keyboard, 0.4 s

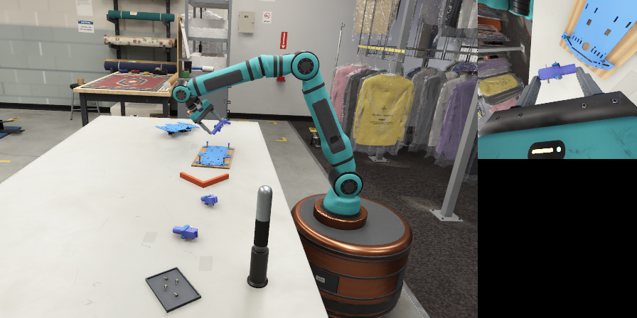R -91 430 1626, 67 72 16, -58 65 -50, 70. Base. Camera 534, 2 34 94, 100 -5 0

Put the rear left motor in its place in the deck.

> a10 f6 s34 k12 q10 x7
